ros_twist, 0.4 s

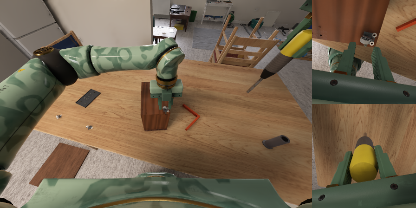R 447 -389 441, -1 9 -100, 99 13 0, 37. L 399 -39 225, -10 -3 -99, 2 -100 3, 29. Base. Head 0 54. Camera 146 0 588, 59 0 -81, 0 -100 0

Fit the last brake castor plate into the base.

right_twist: {linear: {x: 0.000, y: 0.000, z: 0.000}, angular: {x: 0.00, y: 0.00, z: 0.00}}
right_gripper: {position: 0.000}
left_twist: {linear: {x: 0.000, y: -0.002, z: -0.040}, angular: {x: 0.00, y: 0.00, z: 0.00}}
left_gripper: {position: 0.029}
cmd_vel: {linear: {x: 0.000, y: 0.000}, angular: {z: 0.000}}
head: {pan: 0.00, tilt: 0.00}
